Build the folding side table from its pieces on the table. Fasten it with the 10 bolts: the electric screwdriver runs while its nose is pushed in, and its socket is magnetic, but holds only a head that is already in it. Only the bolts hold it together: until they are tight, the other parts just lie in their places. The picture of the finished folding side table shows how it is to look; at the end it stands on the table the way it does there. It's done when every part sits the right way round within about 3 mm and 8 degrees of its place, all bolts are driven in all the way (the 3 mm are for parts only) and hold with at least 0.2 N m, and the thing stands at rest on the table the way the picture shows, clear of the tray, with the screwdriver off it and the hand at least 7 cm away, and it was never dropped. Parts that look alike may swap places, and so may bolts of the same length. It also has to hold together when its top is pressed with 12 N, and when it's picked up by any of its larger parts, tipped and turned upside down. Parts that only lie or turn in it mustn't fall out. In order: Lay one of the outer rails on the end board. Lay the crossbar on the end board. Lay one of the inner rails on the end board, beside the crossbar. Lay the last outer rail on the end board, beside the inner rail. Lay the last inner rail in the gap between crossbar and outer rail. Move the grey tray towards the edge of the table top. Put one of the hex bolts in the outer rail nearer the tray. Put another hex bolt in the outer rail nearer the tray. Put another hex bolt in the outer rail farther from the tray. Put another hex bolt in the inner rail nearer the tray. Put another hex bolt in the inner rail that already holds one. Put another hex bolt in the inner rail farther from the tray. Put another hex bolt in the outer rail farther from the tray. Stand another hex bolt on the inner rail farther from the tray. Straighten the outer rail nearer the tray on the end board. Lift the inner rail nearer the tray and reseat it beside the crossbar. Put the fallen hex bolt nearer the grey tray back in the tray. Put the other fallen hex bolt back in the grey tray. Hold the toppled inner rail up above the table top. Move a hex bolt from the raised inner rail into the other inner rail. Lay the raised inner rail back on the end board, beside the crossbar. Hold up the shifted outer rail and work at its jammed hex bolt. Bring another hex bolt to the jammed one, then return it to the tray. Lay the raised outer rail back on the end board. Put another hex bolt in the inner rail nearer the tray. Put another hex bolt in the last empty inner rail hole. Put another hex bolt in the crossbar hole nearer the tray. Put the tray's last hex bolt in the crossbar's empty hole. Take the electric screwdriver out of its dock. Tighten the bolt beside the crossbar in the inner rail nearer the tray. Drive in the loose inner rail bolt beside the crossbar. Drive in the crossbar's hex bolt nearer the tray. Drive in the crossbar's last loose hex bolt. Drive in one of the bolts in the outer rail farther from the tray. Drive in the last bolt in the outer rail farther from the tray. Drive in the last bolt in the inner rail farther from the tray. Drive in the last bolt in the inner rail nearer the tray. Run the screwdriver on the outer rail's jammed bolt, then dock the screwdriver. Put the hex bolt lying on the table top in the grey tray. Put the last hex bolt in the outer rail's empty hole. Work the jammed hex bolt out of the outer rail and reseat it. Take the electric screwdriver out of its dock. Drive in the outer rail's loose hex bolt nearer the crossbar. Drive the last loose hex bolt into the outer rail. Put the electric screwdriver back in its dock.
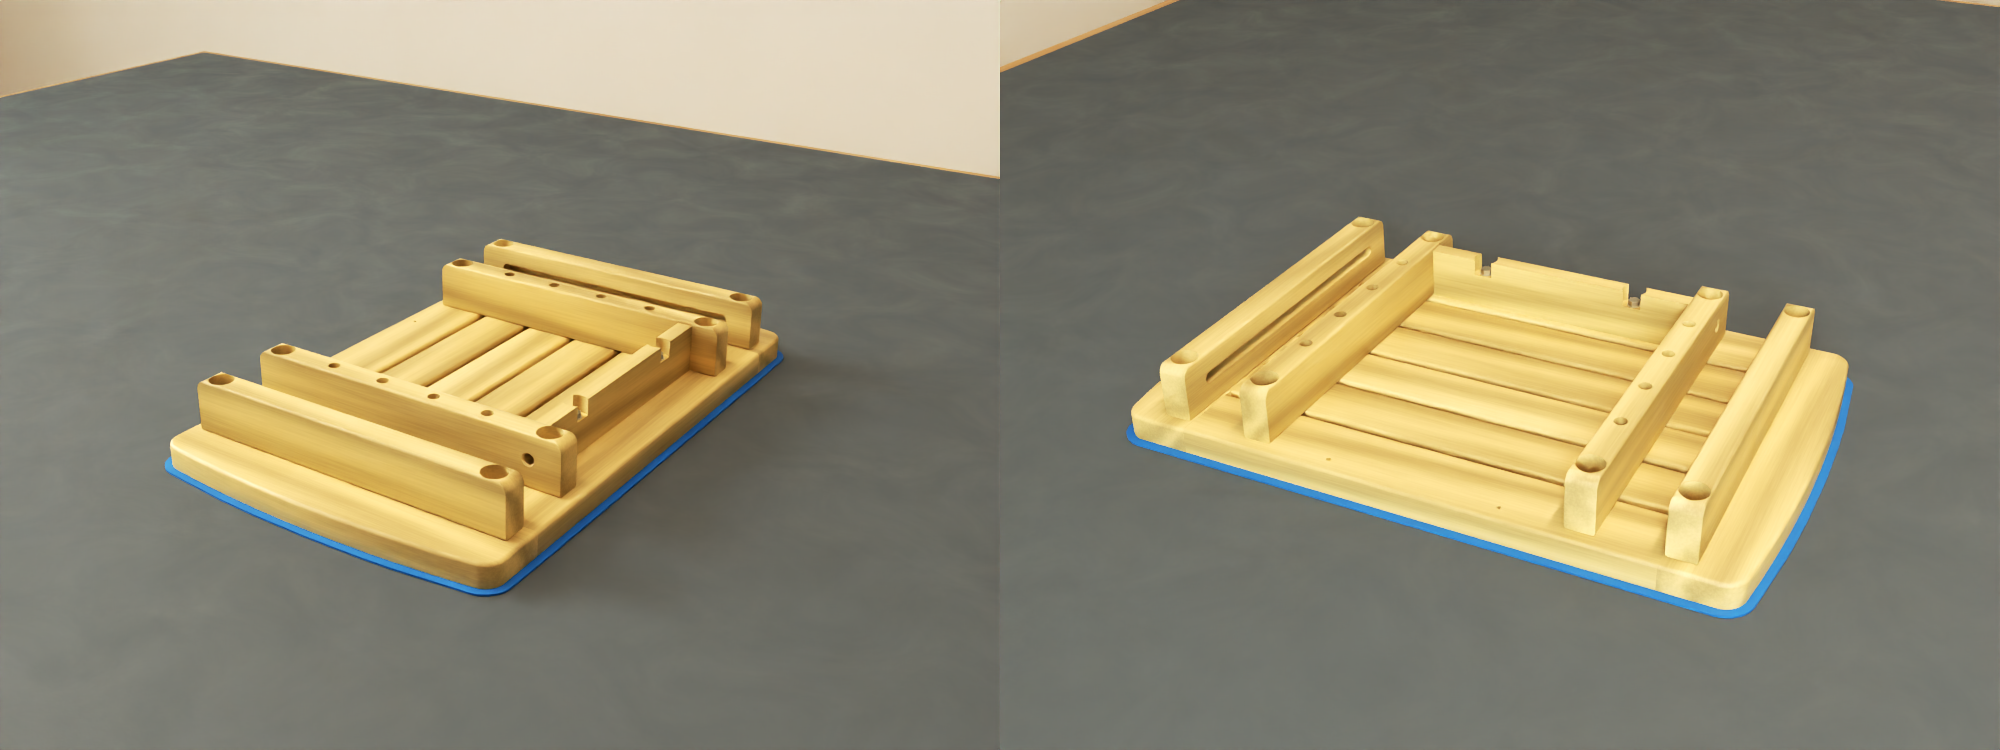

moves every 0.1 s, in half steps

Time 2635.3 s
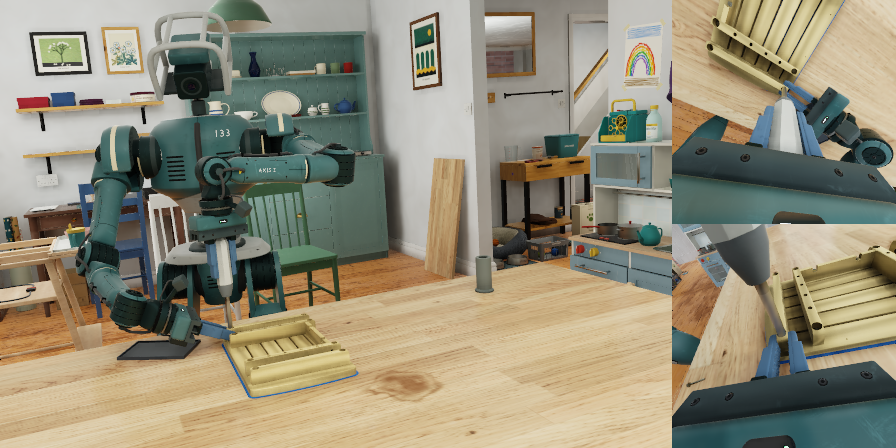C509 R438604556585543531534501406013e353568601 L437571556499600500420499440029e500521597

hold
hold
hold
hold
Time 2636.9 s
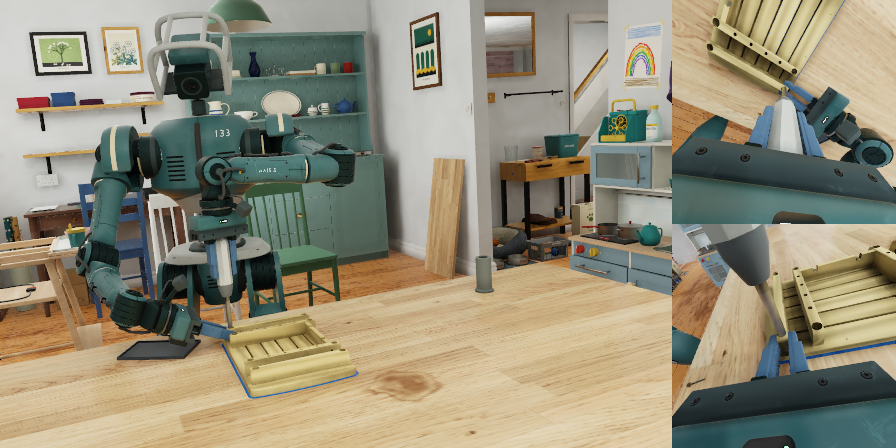C509 R438604556585543531534501406013e353568601 L437571556499600500420499440030e500522597

hold
hold
hold
hold
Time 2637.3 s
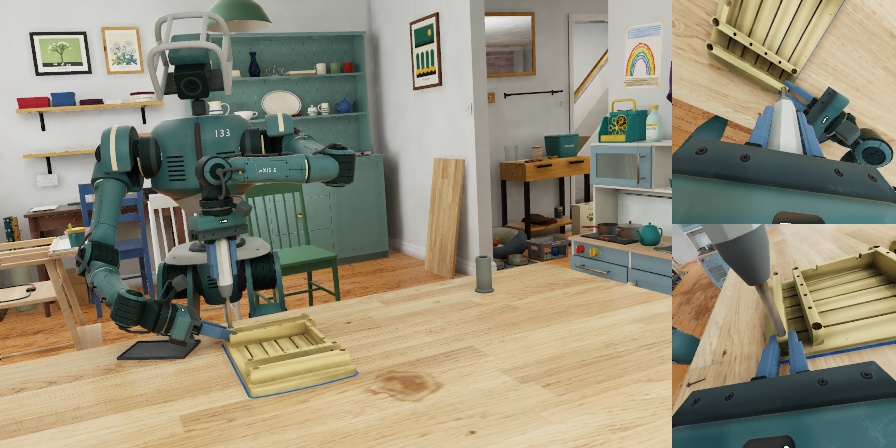C509 R438604555585543531534501406013e353568601 L437571556499600500420499440030e500522597

hold
hold
hold
hold
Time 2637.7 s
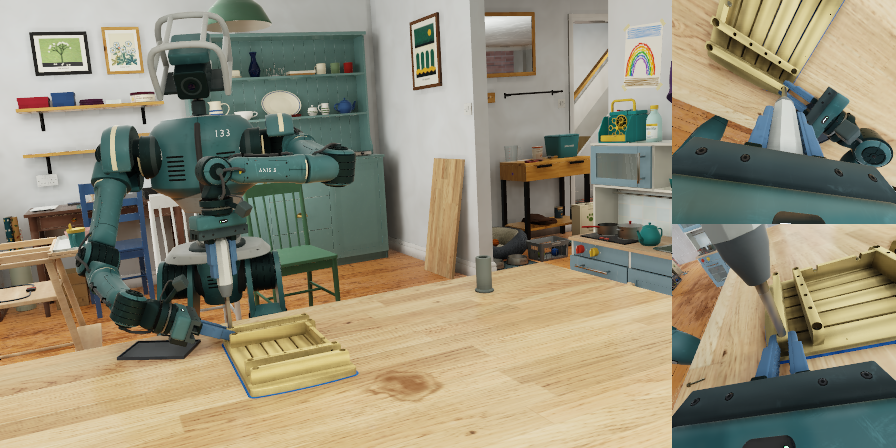C509 R438604556585543531534502406013e353568601 L437571556499600500420499440030e500522597

hold
L502508501
L503510502
L502510504
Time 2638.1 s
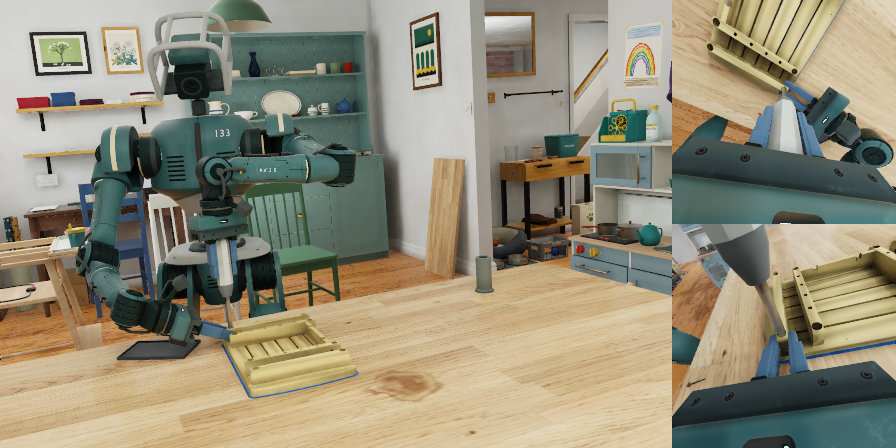C509 R438604556585543531534501406013e353568601 L437571556499600500420499440030e500522598

hold
L504510505
L505510506
hold
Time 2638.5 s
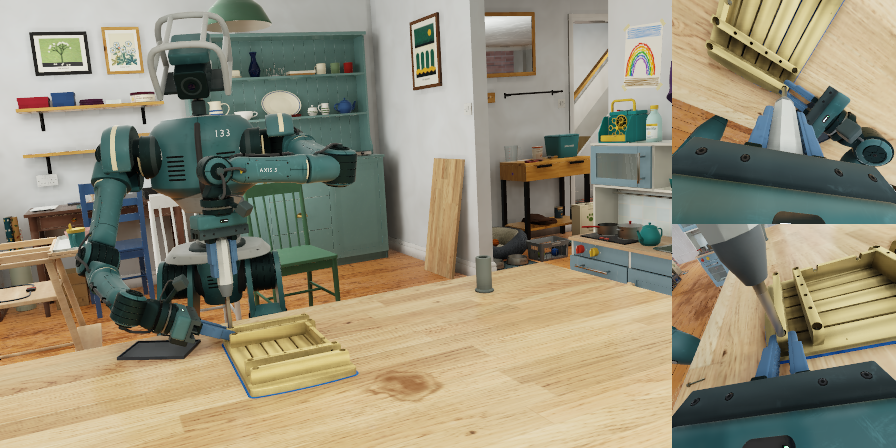C509 R438604556585543531534501406013e353568601 L437571557499600499420498440030e501522598

hold
hold
hold
hold
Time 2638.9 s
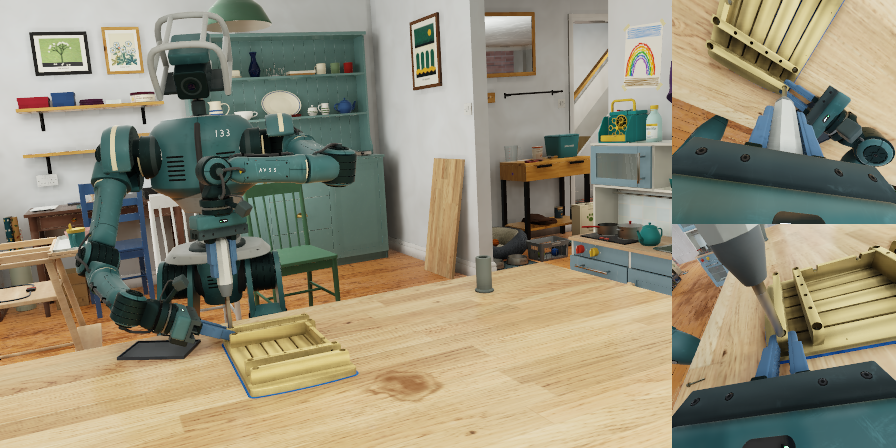C509 R438604556585543531534501406013e353568601 L437571557499600499420499440030e500522598

hold
hold
hold
hold
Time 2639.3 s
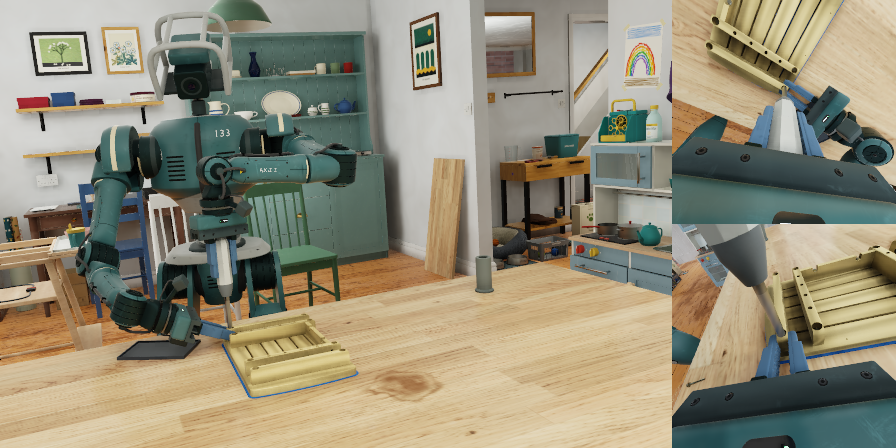C509 R438604556585543531534501406013e353568601 L437571557499600499420498440030e500522598

hold
hold
hold
hold
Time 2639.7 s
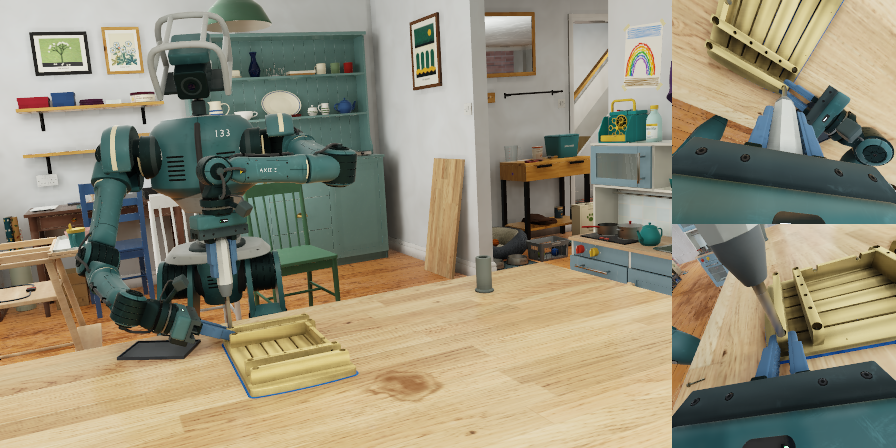C509 R438604556585543531534501406013e353568601 L437571557499600499420498440030e500522598

hold
L503512502
L503510502
L505512504
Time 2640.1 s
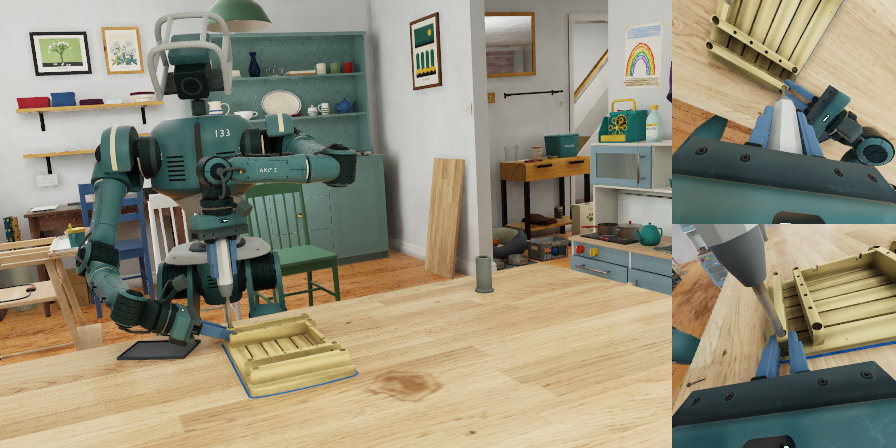C509 R438604556585543531534501406013e353568601 L437571557499600499420498440030e501522598

L504510501
hold
hold
hold
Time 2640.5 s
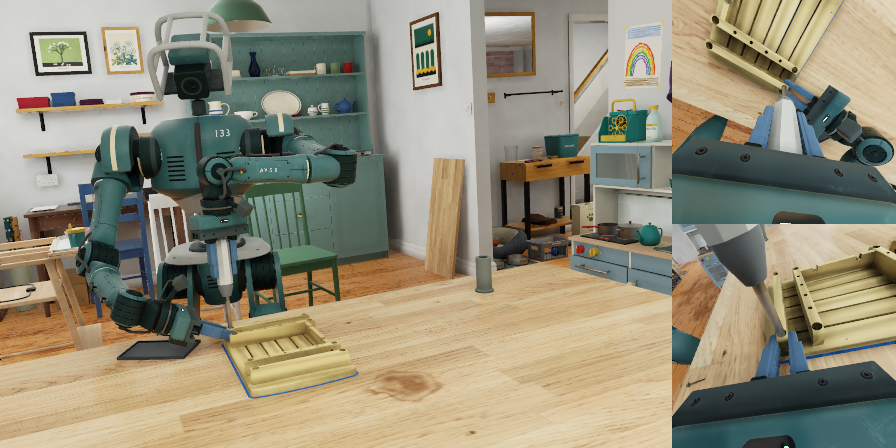C509 R438604556585543531534501406013e353568601 L437571557498600499420498440030e501522598

hold
hold
hold
hold
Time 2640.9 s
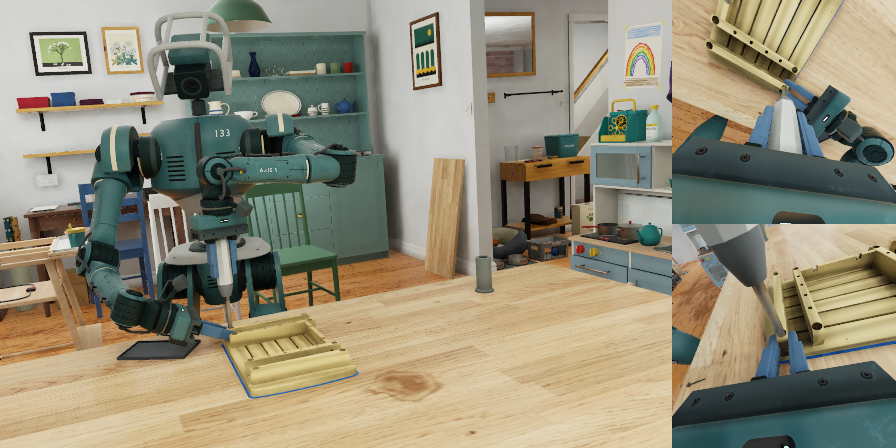C509 R438604556585543531534501406013e353568601 L437571557498600499420498440030e501522598

hold
hold
hold
hold
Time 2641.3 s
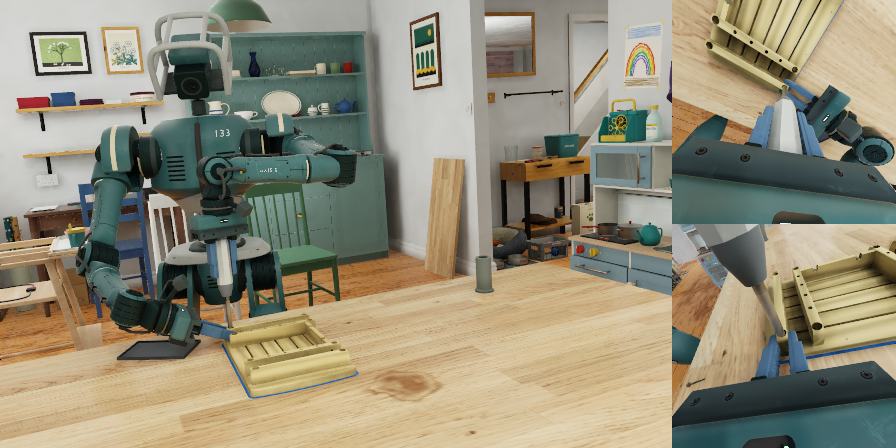C509 R438604556585543531534501406013e353568601 L437571557498600499420498440030e501522598

hold
hold
L506512502
L504510501
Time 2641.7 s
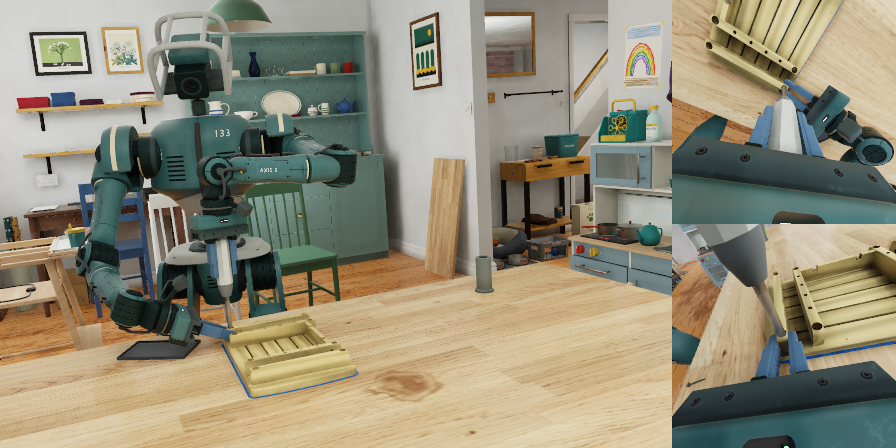C509 R438604556585543531534501406013e353568601 L437571557498600499420498440030e501522598

hold
hold
hold
hold
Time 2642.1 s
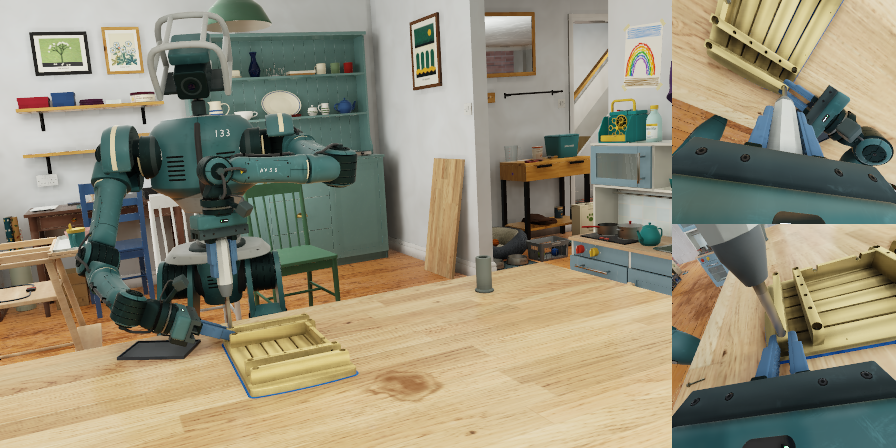C509 R438604556585543531534501406013e353568601 L437571557498600499420498440030e501522598

hold
hold
L505512504
hold
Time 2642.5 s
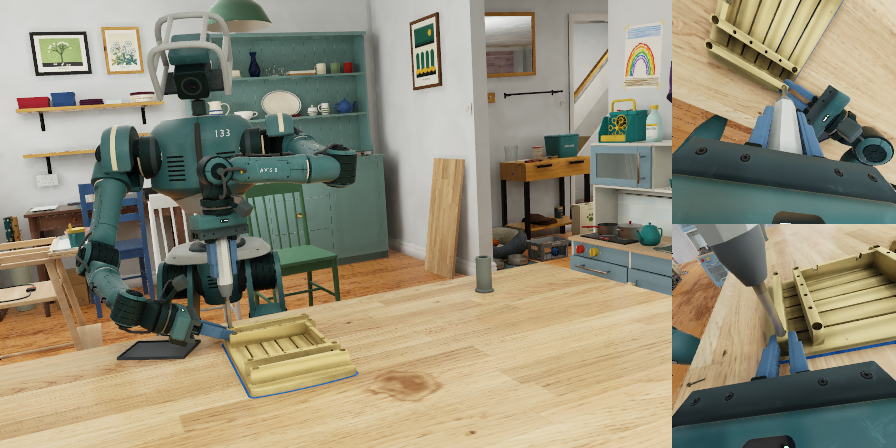C509 R438604556585543531534501406013e353568601 L436571557498600499420498440030e501522598

hold
hold
hold
hold
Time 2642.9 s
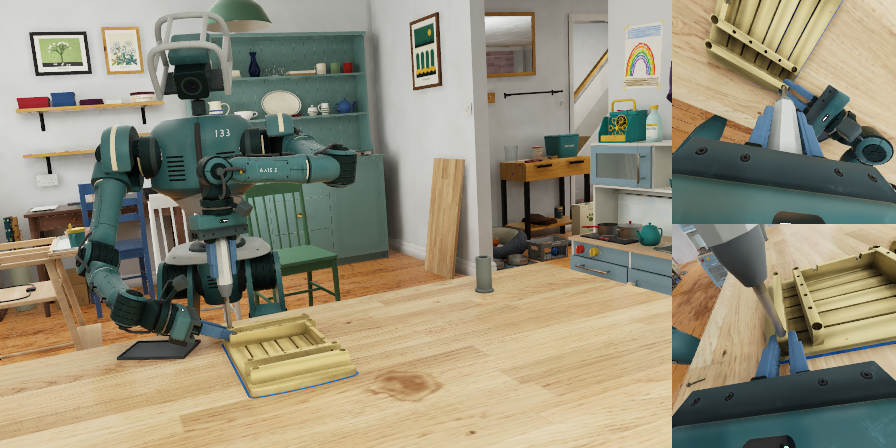C509 R438604556585543531534501406013e353568601 L436571557498600499420498440030e501522598

hold
hold
hold
hold
